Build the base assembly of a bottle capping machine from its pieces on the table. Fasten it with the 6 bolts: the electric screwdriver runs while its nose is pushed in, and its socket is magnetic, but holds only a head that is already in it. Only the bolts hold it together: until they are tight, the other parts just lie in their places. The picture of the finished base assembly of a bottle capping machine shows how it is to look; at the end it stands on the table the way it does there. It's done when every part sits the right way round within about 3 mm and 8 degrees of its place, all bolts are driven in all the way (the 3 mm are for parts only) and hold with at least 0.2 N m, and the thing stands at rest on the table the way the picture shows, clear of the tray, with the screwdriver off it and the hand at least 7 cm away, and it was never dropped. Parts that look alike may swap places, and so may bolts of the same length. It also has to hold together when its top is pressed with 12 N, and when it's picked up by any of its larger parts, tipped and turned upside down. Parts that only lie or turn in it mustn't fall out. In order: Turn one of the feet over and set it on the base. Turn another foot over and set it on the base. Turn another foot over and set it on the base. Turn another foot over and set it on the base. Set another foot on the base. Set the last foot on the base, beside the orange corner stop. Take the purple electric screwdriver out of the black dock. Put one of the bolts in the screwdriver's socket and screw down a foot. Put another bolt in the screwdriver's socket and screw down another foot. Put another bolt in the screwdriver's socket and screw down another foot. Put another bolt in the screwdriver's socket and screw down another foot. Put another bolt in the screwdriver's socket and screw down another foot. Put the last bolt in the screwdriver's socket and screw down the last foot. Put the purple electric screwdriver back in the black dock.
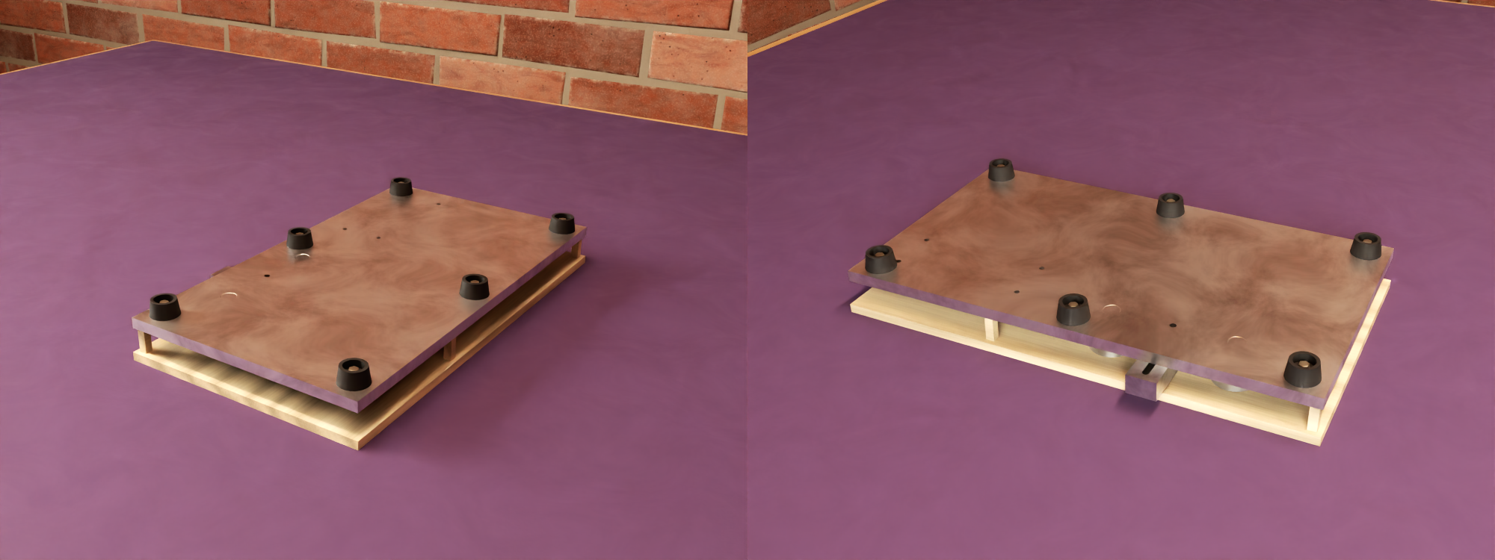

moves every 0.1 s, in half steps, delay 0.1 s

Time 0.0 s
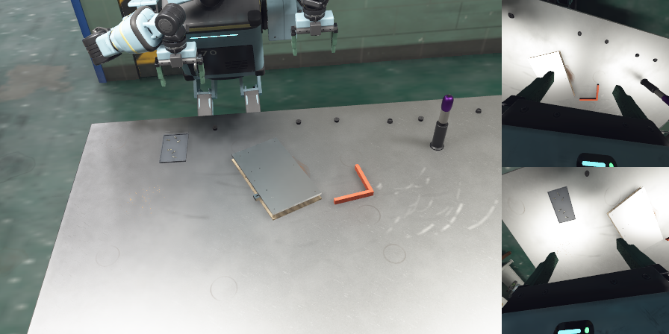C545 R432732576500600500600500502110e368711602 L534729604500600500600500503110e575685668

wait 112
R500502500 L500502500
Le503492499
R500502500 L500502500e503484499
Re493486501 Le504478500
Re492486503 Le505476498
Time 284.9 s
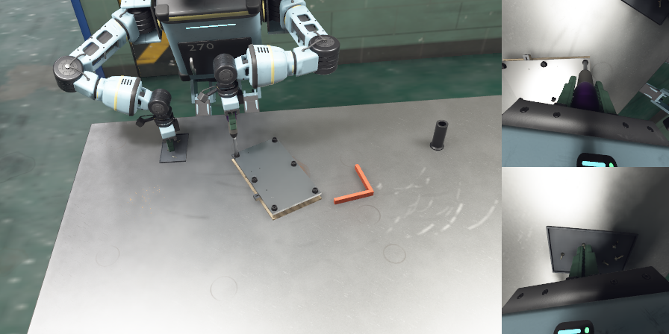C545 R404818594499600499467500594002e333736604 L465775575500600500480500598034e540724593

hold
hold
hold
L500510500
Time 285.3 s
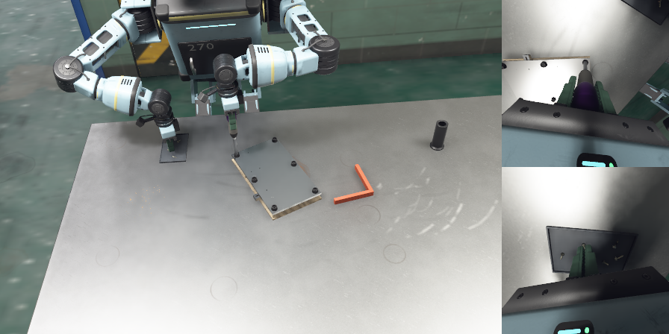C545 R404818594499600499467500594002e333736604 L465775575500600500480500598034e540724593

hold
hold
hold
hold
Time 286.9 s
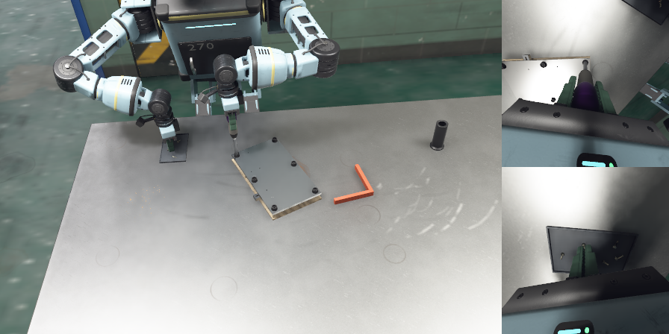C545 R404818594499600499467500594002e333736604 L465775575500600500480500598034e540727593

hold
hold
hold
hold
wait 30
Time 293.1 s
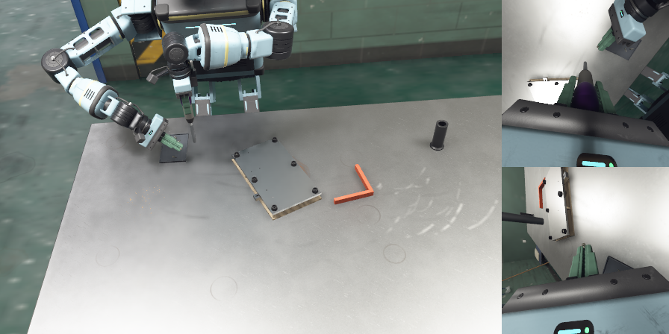C545 R420796572579559487442567453002e317742624 L434747564500600500481500598034e505707589

R510492485443472475500e514582539
R508490484441476476500e522588543
R507490486438478476500
R507492486436482475500
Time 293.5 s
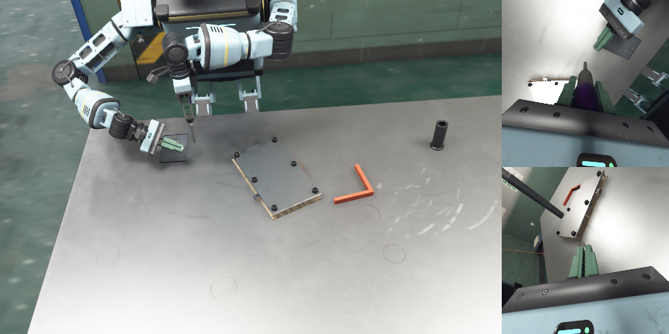C545 R422794569591538485467547419002e320760633 L433747564500600500481500598034e505707589

R509492482438486476500
R516494486448488479500
R523494490459492483500
R533498493475496491500
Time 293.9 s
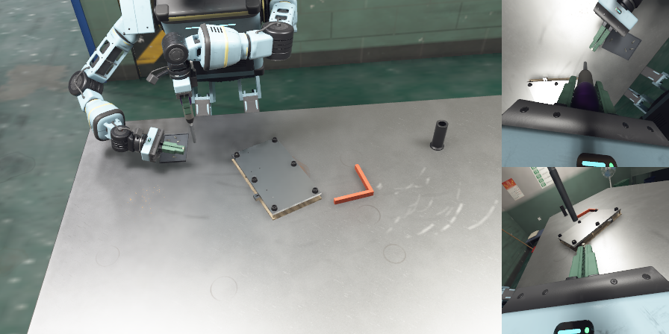C545 R424793566598514485483511402002e328775638 L433748564500600500481500598034e505707589

R537502494488498496500
R531502493
R520502497
R510500498
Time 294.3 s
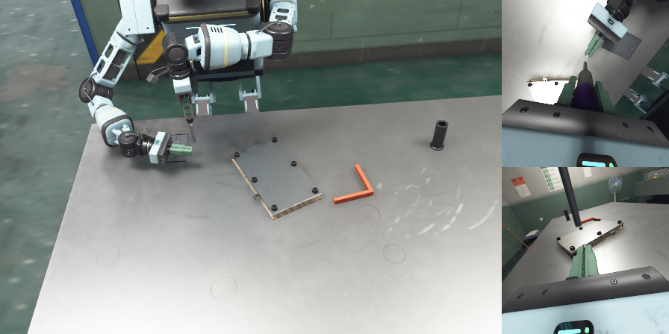C545 R431793564599507485485500401002e335781636 L434748564500600500481500598034e505707589

hold
hold
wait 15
L498502499
L496510500
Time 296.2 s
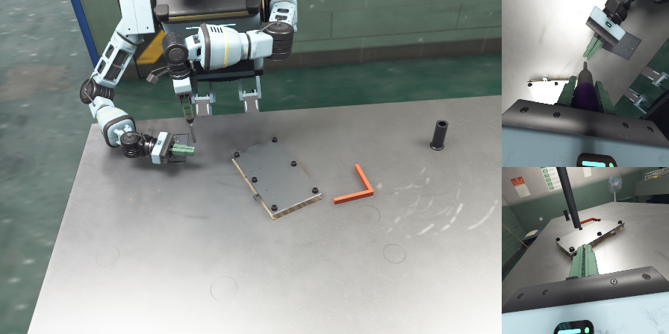C545 R432793564599507485485500401002e336781636 L434748564500600500481500598034e505707589

L491518500
L487522500
L488520501
L496516500
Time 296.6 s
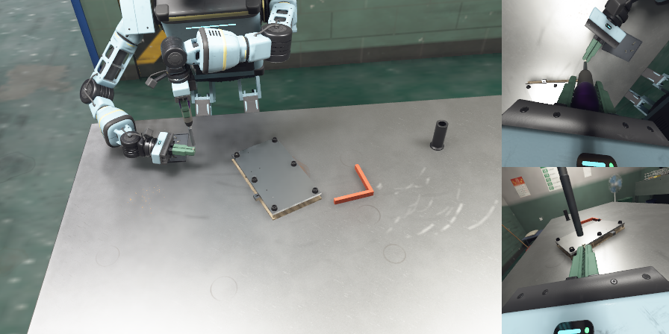C545 R432793564599507485485500401002e336781636 L432751564500600500481500598034e504709589

L500512500
L500512500
L500512500
L500516500
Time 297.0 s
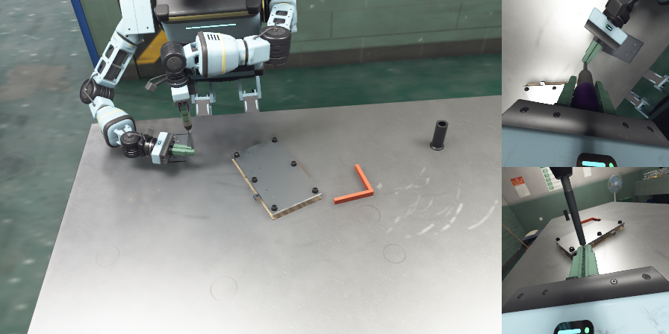C545 R432793564599508485485500401002e336781636 L431755564500600500481500598034e503711589

L500514500
hold
hold
L502506501
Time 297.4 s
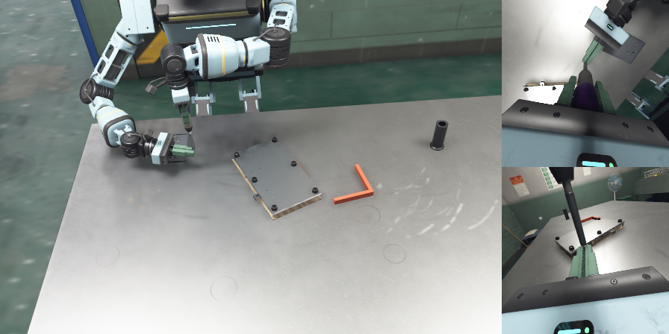C545 R432794564599508485485500401002e335781636 L431756564500600500481500598034e503711589

hold
L499506502
L499502502
L499498502
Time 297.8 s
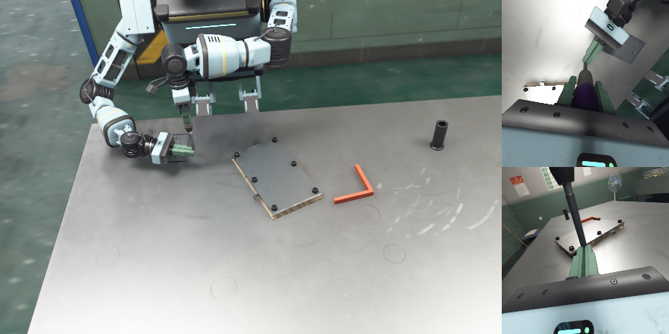C545 R432793564599508485485500401002e335781636 L431756564500600500481500598034e504711589

L500498500
hold
R500498500500500500497
hold
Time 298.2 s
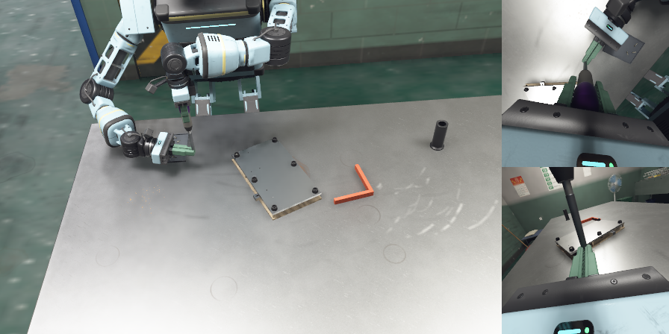C545 R432793564599508485485500401002e335781636 L431755564500600500481500598034e503711589

hold
hold
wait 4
R502498501501500498514
L502500501
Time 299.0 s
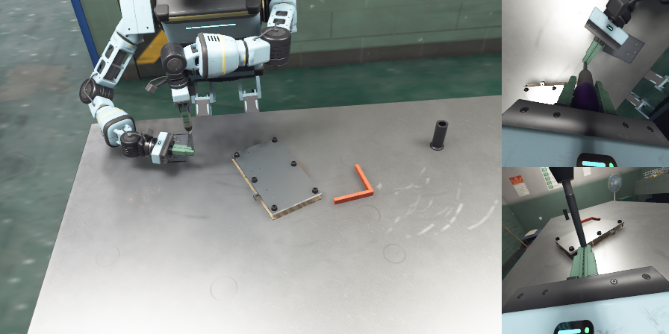C545 R432793564599508485485500401001e335781636 L431755564500600500481500598034e503711589

L502498501
hold
hold
hold
L500494500
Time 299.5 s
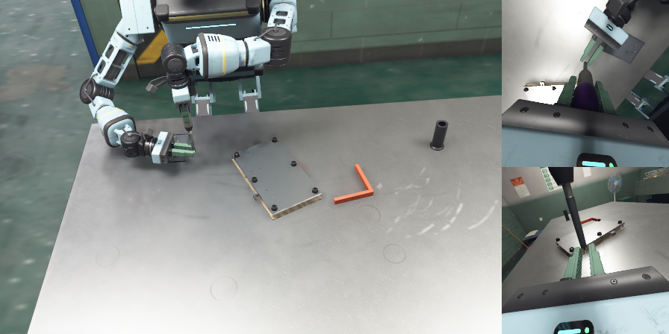C545 R432793564599508485485501401014e335781636 L431756564500600500481500598034e504711589

L500486500
L498476499
L498472499
L500476500
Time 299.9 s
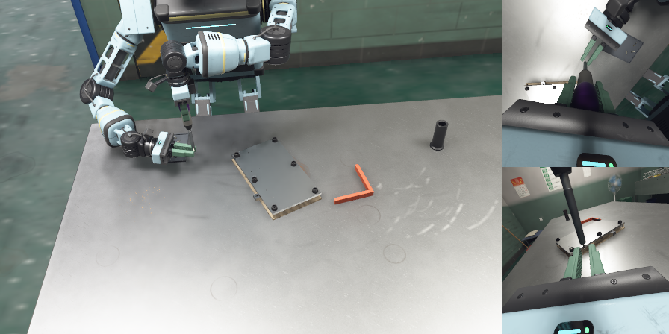C545 R432793564599508485485501401014e335781636 L431753564500600500481500598034e503710589

hold
L500496500
hold
hold
hold
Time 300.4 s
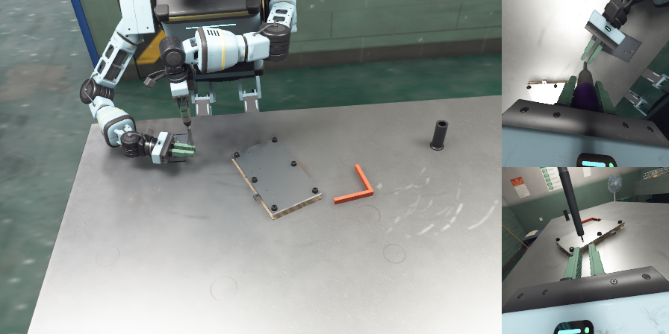C545 R432793564599508485485501401014e335781636 L431750564500600500481500598034e503708589

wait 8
R497500501
R486500502
R473498504500500500495
R460498508504500502500 L504498500
R453500512512502507500 L515500497
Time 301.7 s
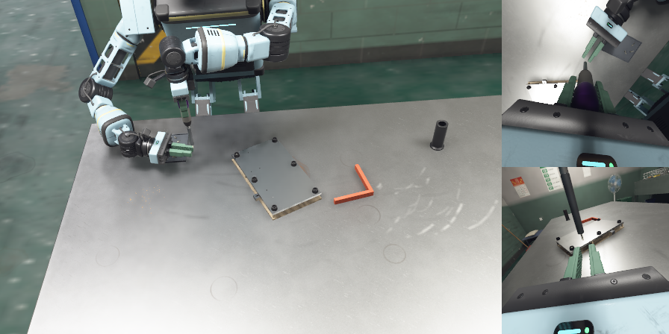C545 R429793564599508485485501401014e334780637 L431750564500600500481500598034e503708589

R462504516527506514500 L536506487
R476508519540508523500 L558512481
R490510519549510528500 L577516475
R496512520552514530500 L586518470500498500500
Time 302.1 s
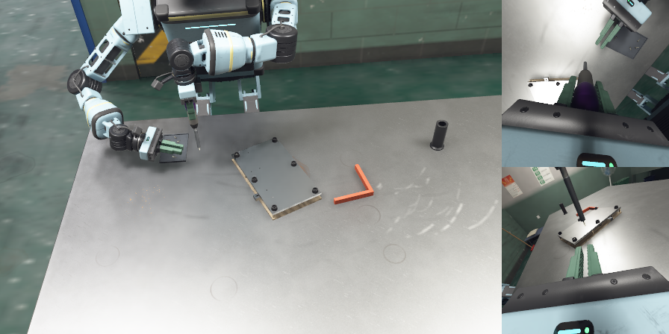C545 R421794568596521484480518404009e324771639 L439752561500600500481500598034e510710589

R495512522552518530500 L586518470
R493512521550520529500e478432468 L580518472
R494512520547524527500 L575516474
R494512520544526528500 L576518472
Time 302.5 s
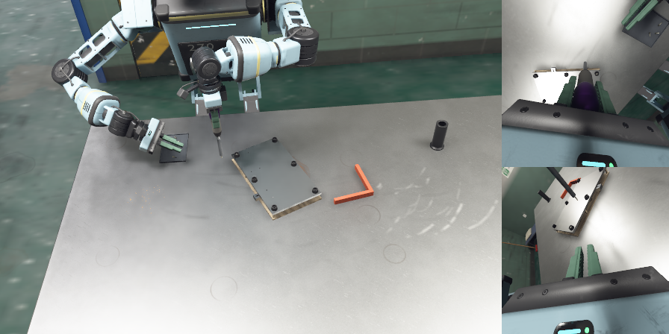C545 R420796572588545485464543417009e318756632 L455756555500600500480500598034e525713589

R493512521544526528500 L574520471
R492510520543532529500 L573522473
R492510520541536533500 L568524474
R492510520539540534500 L556526480
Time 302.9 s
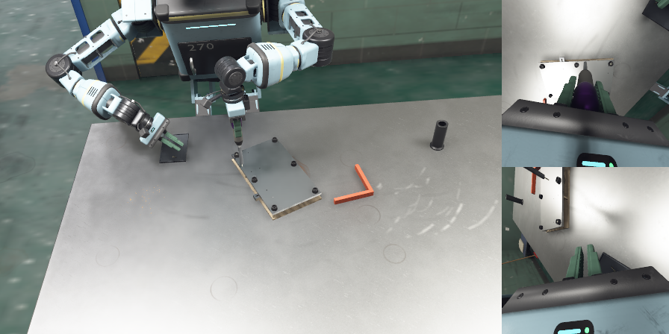C545 R418799577571569488436557449009e317749627 L474761548500600500480500598034e537716592

R491512522539544534500 L541526486
R490512524536548535500 L528518490
R491510525533550536500 L516510495
R492508523529550535500 L505504498
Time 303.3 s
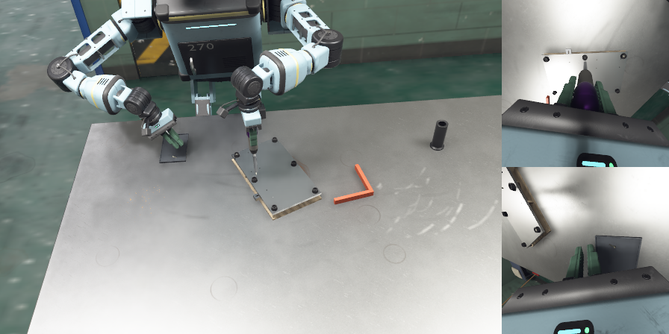C545 R416801581547588491412546490009e321748621 L484767545500600500480500598034e543719594

R491508525525552538500
R489508526521554538500e546504452 L500498500
R490508528517550536500
R492510541512542529500e537500468
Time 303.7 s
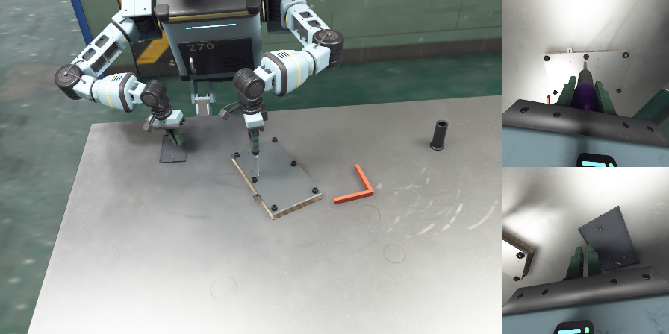C545 R414803587518598496407518533009e330750611 L484767544500600500480500598034e543720594

R494512555509530523500
R494518567504516514500
R497524571502508505500
R499528558
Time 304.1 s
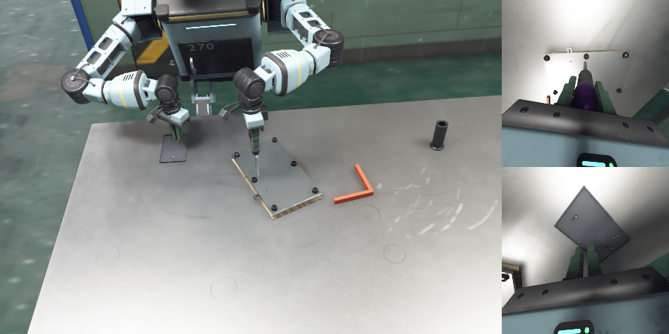C545 R413806598500600500416500554009e336752607 L484767544500600500480500598034e544720594

R499528540
R500522522
R499516511
R500508504
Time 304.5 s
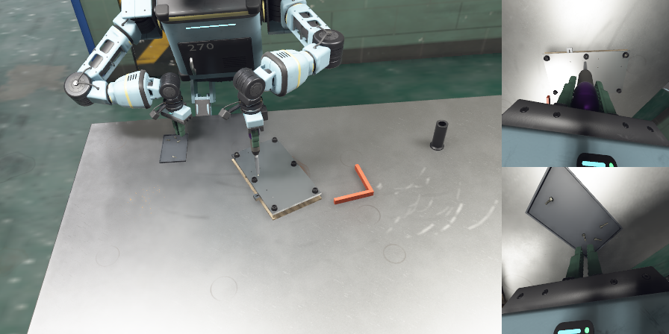C545 R412812608499600500417500556009e335756610 L484767544500600500480500598034e543720594

hold
hold
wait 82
L496500500
L489502499
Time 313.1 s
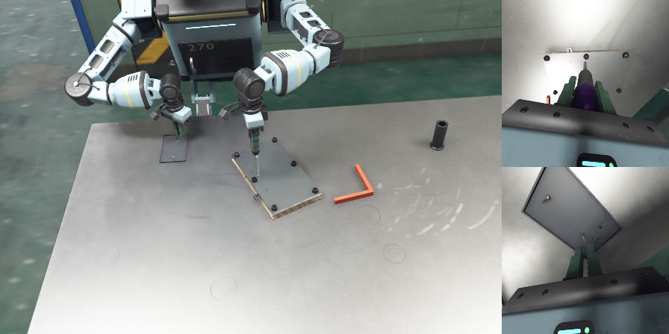C545 R412813608500600500417500556009e335757610 L484767544500600500480500598034e543720594

L486504497
L485506499
L489508499
L494510499
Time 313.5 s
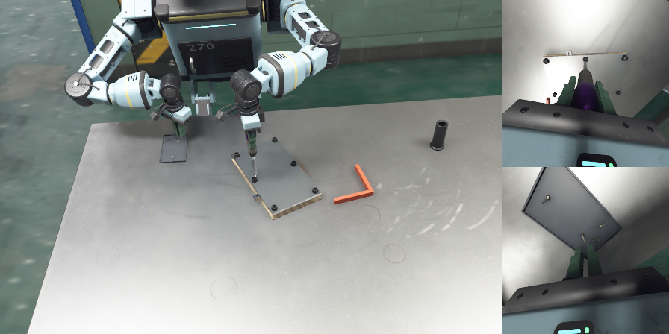C545 R412813608500600500417500556009e335757610 L482769544500600500480500598034e541720593

L498508499
hold
hold
hold
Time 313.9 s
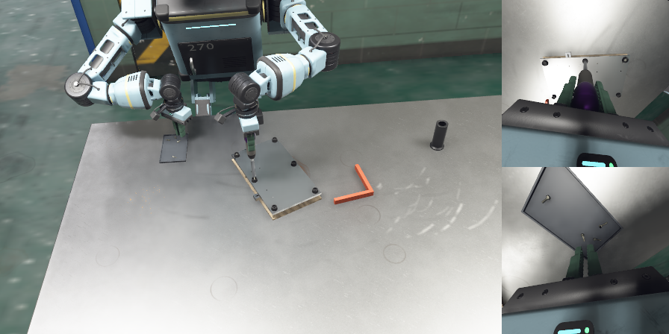C545 R412813608500600500417500556009e335757610 L481770544500600500480500598034e541721593

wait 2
L500500500
L499502502
L499508502
L500512500
L500514500
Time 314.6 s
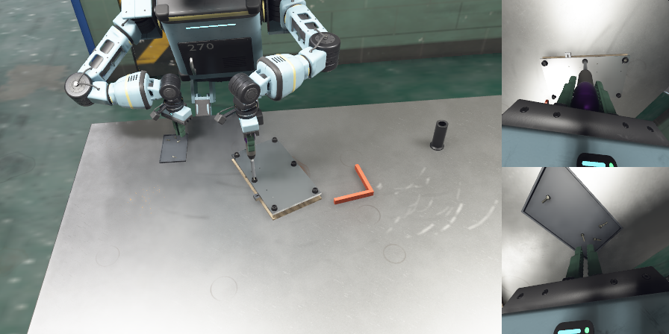C545 R412812608500600500417500556009e335757610 L481771544500600500480500598034e541721593

L500512500
L500510500
hold
R500500500 L500502500
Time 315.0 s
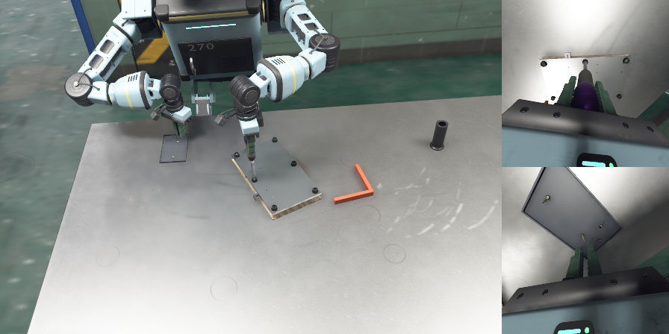C545 R412813608499600500417500556009e335757610 L481773544500600500480500598034e541722593

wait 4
L498500499
L496500498
L497500496
L502500496
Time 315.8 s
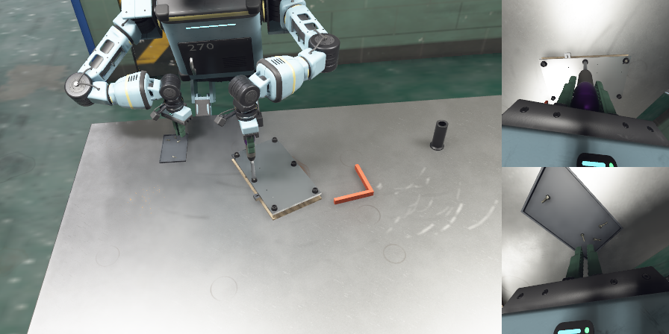C545 R412813608499600500417500556009e335757610 L481773544500600500480500598034e540722593

L505500498
L506500501
L504500505
L499500506
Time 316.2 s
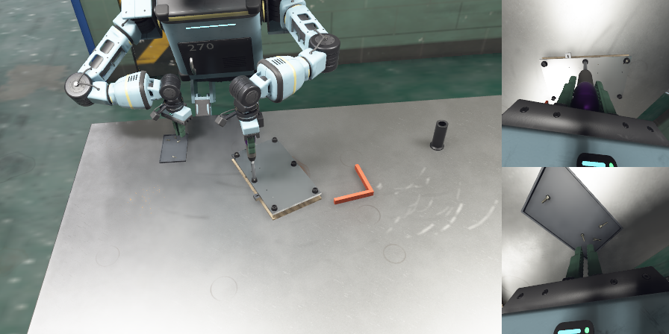C545 R412813608500600500417500556009e335757610 L481773544500600500480500598034e541722593

L495500504
L495500502
L494500499
L496500495
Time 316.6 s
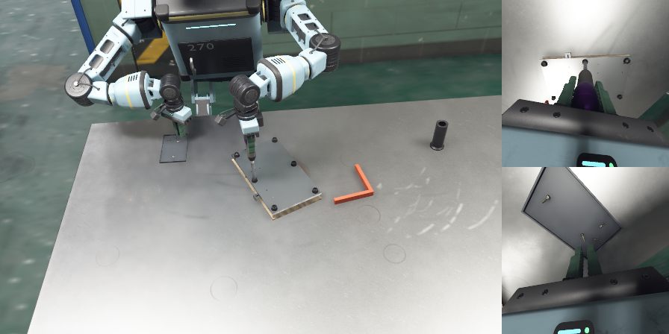C545 R412813608500600500417500556009e335757610 L481773544500600499480501598034e541722593

L500500496
L505500496
L507500499
L507500504
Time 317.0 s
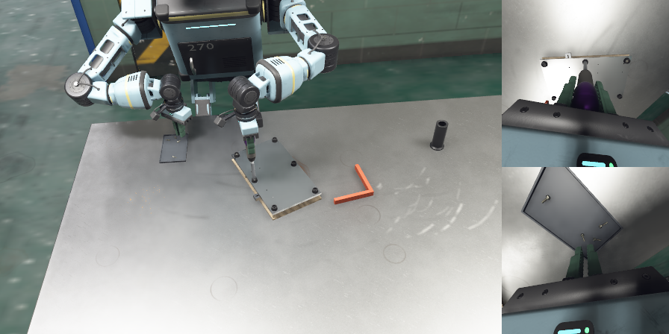C545 R412813608500600500417500556009e335757610 L481773543500600501480500598034e540722592

L503500506498500499500
L496500507
L494500503
L496500498
